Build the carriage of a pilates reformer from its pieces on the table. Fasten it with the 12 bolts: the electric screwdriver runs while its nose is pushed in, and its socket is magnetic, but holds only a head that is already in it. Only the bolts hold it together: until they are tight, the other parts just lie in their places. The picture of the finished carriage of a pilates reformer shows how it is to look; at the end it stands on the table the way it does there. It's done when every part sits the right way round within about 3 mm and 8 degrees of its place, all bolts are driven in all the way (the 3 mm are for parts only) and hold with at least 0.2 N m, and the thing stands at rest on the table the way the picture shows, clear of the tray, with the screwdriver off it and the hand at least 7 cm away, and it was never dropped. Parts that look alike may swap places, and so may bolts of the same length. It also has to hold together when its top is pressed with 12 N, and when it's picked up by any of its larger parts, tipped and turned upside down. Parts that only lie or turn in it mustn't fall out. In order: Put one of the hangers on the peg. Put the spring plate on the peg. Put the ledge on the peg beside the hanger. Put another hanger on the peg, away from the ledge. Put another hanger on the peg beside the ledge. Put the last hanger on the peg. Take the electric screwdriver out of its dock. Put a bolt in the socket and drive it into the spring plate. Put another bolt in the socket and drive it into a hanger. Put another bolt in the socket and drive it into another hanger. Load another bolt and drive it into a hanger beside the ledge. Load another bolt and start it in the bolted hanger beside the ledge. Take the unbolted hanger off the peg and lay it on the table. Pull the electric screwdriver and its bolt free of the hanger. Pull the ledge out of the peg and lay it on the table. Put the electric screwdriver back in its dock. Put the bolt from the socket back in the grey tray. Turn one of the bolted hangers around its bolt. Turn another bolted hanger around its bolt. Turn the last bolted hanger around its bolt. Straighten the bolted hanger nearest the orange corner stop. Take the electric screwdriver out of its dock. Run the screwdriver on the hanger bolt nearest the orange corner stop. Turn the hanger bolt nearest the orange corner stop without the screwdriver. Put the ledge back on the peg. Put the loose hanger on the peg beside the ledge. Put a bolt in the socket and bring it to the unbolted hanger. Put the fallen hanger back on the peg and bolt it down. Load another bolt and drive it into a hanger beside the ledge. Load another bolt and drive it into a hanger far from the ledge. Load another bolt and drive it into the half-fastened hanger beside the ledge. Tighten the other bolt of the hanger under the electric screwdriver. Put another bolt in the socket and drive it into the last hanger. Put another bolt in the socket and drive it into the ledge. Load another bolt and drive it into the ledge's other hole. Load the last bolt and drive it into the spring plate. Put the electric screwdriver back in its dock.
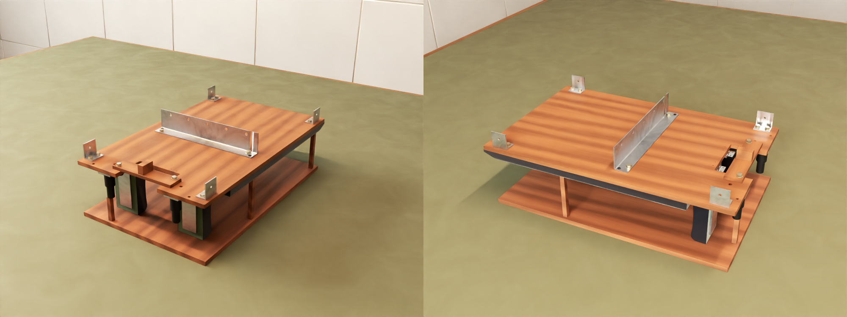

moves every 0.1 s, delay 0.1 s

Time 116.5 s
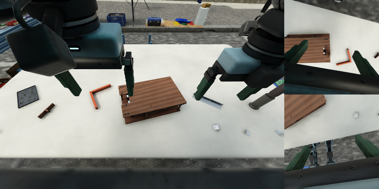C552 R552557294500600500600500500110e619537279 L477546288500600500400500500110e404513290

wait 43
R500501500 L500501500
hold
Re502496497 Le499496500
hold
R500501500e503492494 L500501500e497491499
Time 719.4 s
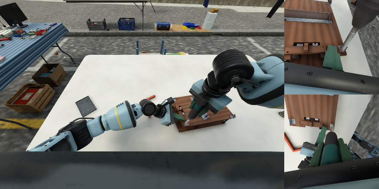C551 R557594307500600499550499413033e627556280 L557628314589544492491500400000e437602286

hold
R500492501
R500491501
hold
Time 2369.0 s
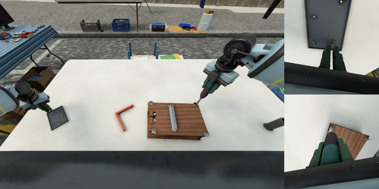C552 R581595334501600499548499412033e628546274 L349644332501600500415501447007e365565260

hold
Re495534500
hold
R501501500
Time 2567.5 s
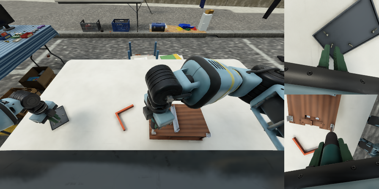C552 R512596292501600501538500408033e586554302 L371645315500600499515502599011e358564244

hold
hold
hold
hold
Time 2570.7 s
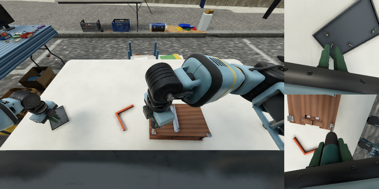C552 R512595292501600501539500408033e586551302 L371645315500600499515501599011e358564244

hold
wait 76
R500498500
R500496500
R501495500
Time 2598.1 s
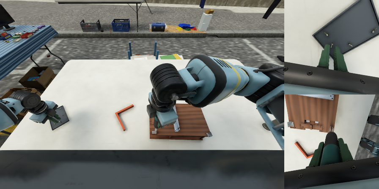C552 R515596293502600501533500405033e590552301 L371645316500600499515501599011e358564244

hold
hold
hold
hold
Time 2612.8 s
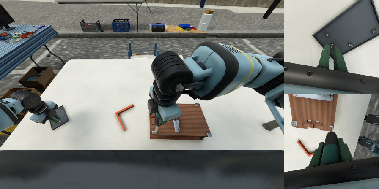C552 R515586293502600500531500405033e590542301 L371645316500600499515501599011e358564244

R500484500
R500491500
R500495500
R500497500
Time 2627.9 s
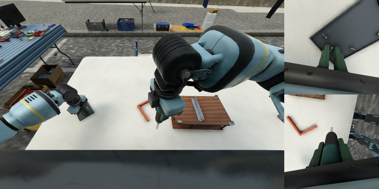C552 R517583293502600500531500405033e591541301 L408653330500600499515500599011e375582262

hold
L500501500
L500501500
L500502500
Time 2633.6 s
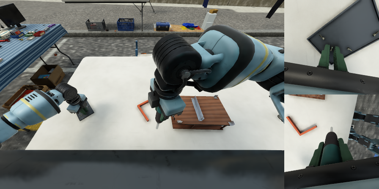C552 R517583293502600500531500405033e591541301 L407652332500600499515500599013e375582263

L501500500
L501500500500500500496
L502500500
L504501499500500500496
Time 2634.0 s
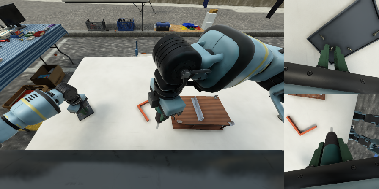C552 R517583293502600500531500405033e591541301 L408652332500600499515500599009e375582263

L505501499
L504501499
hold
L502501499
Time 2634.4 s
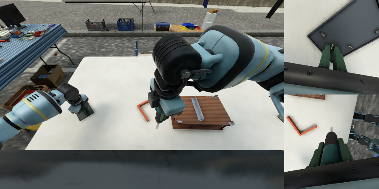C552 R517583293502600500531500405033e591541301 L409653331500600499515501599009e376583263

L501501500500500500503
L500502500500500500503
L500501500500500500497
L500501500
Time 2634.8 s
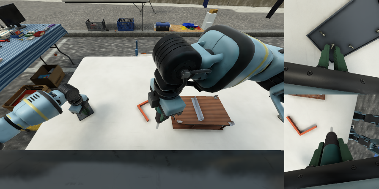C552 R517583293502600500531500405033e591541301 L410653331500600499515501599012e376583263

L500501500
L500502500500500500505
hold
L500500500
hold
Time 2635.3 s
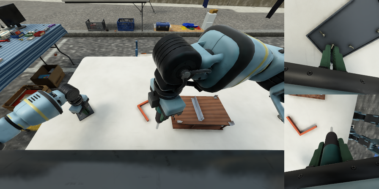C552 R517583293502600500531500405033e591541302 L410653332500600499515501599007e376583263

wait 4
L500500500500500500497
hold
hold
hold
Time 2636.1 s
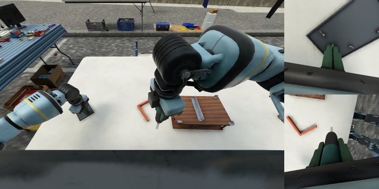C552 R517583293502600500531500405033e591541301 L410653332500600499515501599002e376583263

hold
L500500500500500500497
hold
hold
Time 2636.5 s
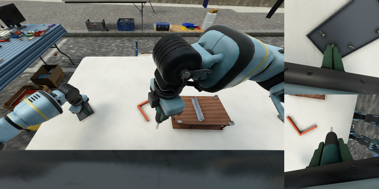C552 R517583293502600500531500405033e591541301 L410653332500600499515501599002e376583263

L500500500500500500505
hold
hold
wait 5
R496499501 L500496499
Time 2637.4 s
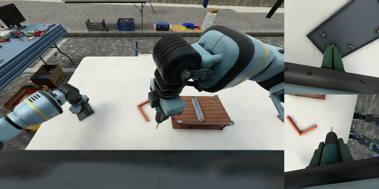C552 R517583293502600500531500405033e591541301 L410653332500600499515501599002e376583263

R491498502e493491502 L501492499
R484497505e487483503 L505486499499497499500
R476497509500501500500 L511482496497492497500
R467497512500502501500 L520484493493485494500
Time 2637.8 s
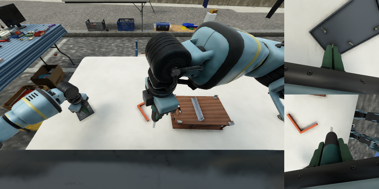C552 R511582295502600500531500405033e585537303 L412648331502600498510502599002e376582264

R460497514500502501500 L527488491490479493500
R456497515501502501500 L531491490487475492500
R456498515501502501500 L531493489485472492500
R462500513501502501500 L530494489483471493500
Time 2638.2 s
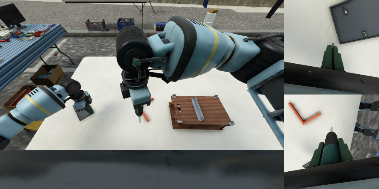C552 R493582301501600500528500404033e568536306 L424644327517597483476521595002e380585267

R471502510 L529494489482472495500
R483504506 L528494490481473496500
R493505503 L527494490479473497500
R498504501 L526494491478474498500
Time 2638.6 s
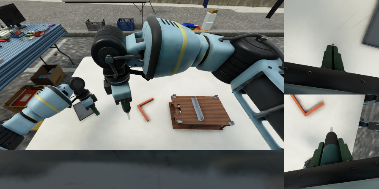C552 R484584304501600501527501404033e560537306 L438641322535587465440550563002e386589270

R500502500 L526494491477475499500
R500501499 L525493491476476500500
L524493491475477502500
R500499500 L524493491474478503500
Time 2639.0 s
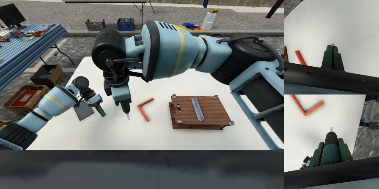C552 R484585304501600501527501404033e560537306 L447638318548574452426563524002e392593273

L525493491473479503500e512506506
Re500496500 L525493491472481504500
L524492491471482505500
L525492491471484506500e511502506
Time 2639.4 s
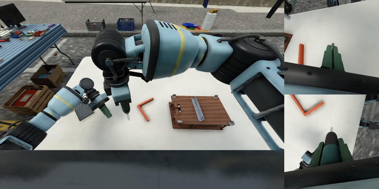C552 R484584304500600501527501404033e560536306 L458635314559555441422558475002e398595275

L526492491470485506500
L526491491470487507500
L528492490470489507500
L529492490471491508500
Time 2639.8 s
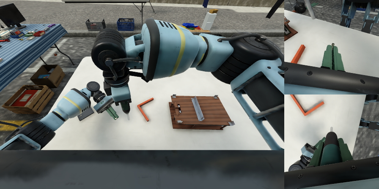C552 R484584304501600501527501404033e560536306 L471631310568530433426526437002e404598277

L530493489473493507500
L527495488479495505500e511507499
L522498487486497504500
L515499490493499502500
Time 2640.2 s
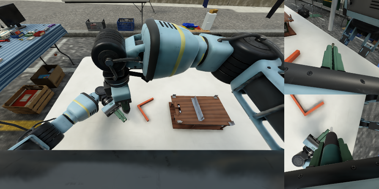C552 R484584304500600501527501404033e560536306 L480629305570517431429502429002e409601276

L509500494
L504501497
L502501498500500500500
hold
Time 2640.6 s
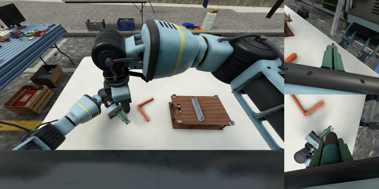C552 R484585304501600501527501404033e560536306 L483629303570515430429501429002e410602275

hold
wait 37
R498500499
R497502498
R496506498
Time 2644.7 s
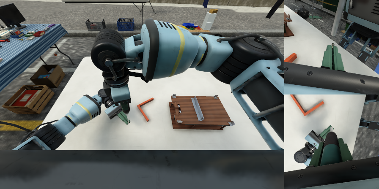C552 R483585304501600501527501404033e560537306 L483629303570515430429501429002e410602275

R497509498
R498508499
R499504499
R500502500
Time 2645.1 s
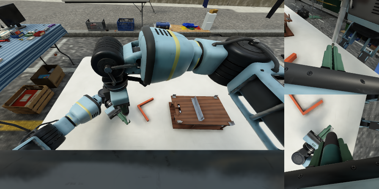C552 R483589303501600501527501404033e559538306 L483629303570515430429501429002e410602275

R500501500
R500501500
R500502499
R500504499
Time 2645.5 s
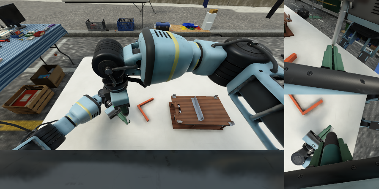C552 R483590303500600501527501404033e559539306 L483629303570515430429501429002e410602275

R500505500
R500507501
R500508500
R501507500
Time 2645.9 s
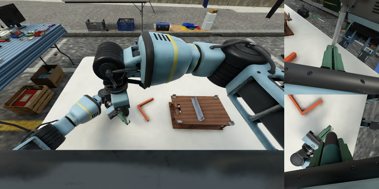C552 R482592303500600501527501404033e559540306 L483630303570516430429500429002e410602275

hold
R500503500 L501497500498500498500
R499502500 L501497499497500497505
L501497499495500495500
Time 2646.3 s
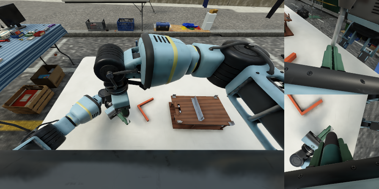C552 R483592303501600500527500404033e559540306 L483630303570513430429500429003e410603275

L500498499493500493500
L501498500493499493500
L501499500495500495500
R501499499 L501498500497500497500
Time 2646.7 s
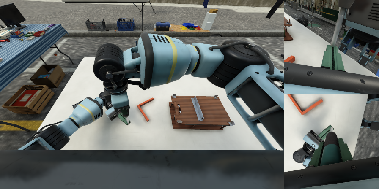C552 R482592303501600501527501404033e559540306 L483630303571502429429501429003e414604275

R500497499
R500497499
hold
hold
hold
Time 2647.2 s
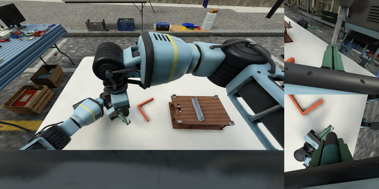C552 R483591303501600501527501404033e559540306 L484629303571500430430501429002e414604275

hold
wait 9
L500500500500500500514
L500500500500500500507
hold
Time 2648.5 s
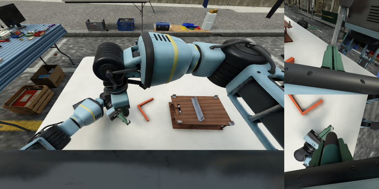C552 R482591303500600501527501404033e559540306 L483629303571500430430501429014e414604275

L500500499500500500496
R500498500 L499500501
R500494500 L496500504
R502488500 L491500508
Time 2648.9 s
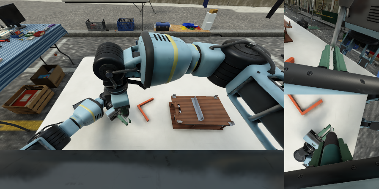C552 R483590303500600501527501404033e559540306 L483629304571500430430501429010e414604276

R508481501 L483501513504500500500
R517479501 L476503517510501501500
R531483501 L468505520518501502500
R543491501 L464506519525502502504
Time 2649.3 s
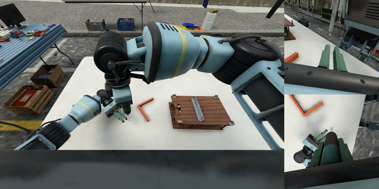C552 R490583303500600501527501404033e566536306 L473630311570511430429510430010e412600279

R550496501 L462507518530504503500
R552499501 L462507517531507504500
R552501501 L463507516532509504497
R553501501 L464507516532510504500e473482498
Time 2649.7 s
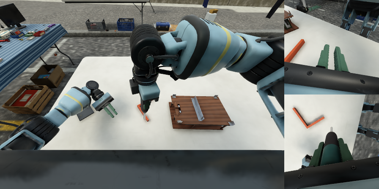C552 R509582304500600501527501404033e588537302 L458633317564541435424532444014e401593280

R553500501 L465507516531512505500
R552499501 L465506516530514507500
R552499501e547501473 L464506516530516508500
R551499501 L463506517529517509500
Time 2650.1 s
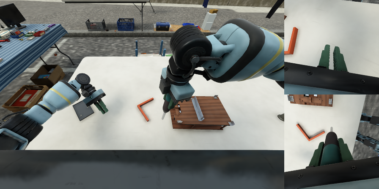C552 R535583305500600501527501404033e609539292 L441636325546576454412544483011e391586278

R551499501 L462506517527518510500
R552500501 L461505517525519511500
R553499502 L460503518523520512500
R553499501 L459503519522520512500
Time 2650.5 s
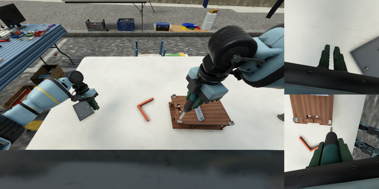C552 R556581304500600501526501404033e626538276 L424636332522595477407528524011e382578274

R552500501e530500459 L458505519519519513500
R551500501 L460508517516516512500
R551500501 L469514514511512509500
R552499501 L480517509507507506500
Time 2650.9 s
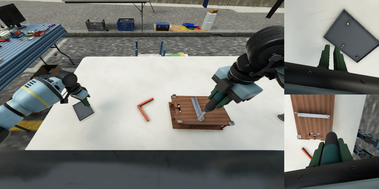C552 R579583305500600501527501404033e639542259 L408642340503600497413504550011e378578270

R552500501 L491515504503503503500
R552500501 L497510501
R551499501 L500505500
R550499501 L500503500
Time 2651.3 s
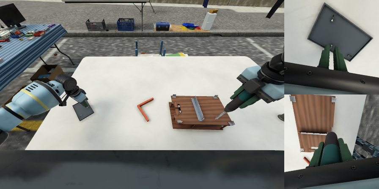C552 R599584306501600501527500404033e645542243 L406646341501600500415501552011e378579270

R549500501
R545502501
R537505501
R527507501
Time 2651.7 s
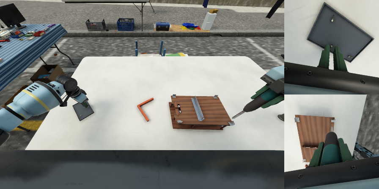C552 R621585306500600500527500404033e646543234 L406647341500600500415501552011e379579270

R514507500
R504506500
R499504500
R499502500
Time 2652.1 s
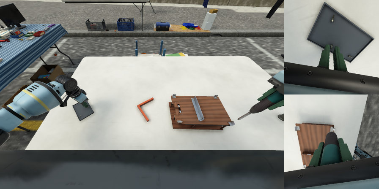C552 R625588306501600500527500404033e646543233 L406647341501600500415501552011e379579270

hold
hold
hold
hold
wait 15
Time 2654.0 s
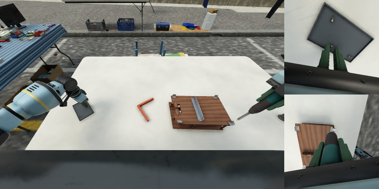C552 R625588306501600500527500404033e647543233 L406647341501600500415501552011e379579270

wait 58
R499499498
R499499496
R499499494
R499500493
R499500495
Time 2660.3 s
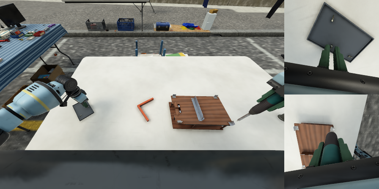C552 R624589304501600501527500404033e647543231 L406647341501600500415501552011e379579270

R499499497
R499499498
hold
hold
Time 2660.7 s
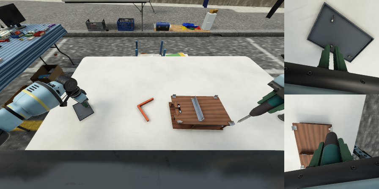C552 R624589303501600500527500404033e647543230 L406647341501600500415501552011e379579270

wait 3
R500500500
R500502500
R500504500
R499505500
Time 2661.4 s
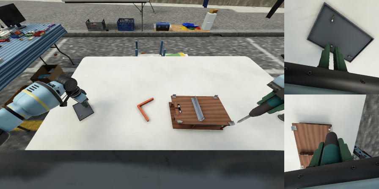C552 R624590303501600501527500404033e647543230 L406647341501600500415501552011e379579270

R499505499
R500505499
R500505500
R500505500
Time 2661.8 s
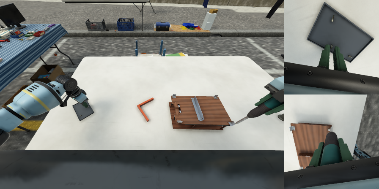C552 R624593303501600501527500404033e647543229 L406647341501600500415501552011e379579270

R500504500
R500503500
R499502500
R498500498
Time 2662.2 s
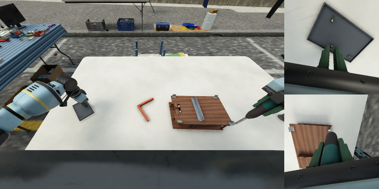C552 R624595303501600500527500404033e647543229 L406647341500600500415501552011e379579270

R496499497
R495499497
R495499497
R496498498
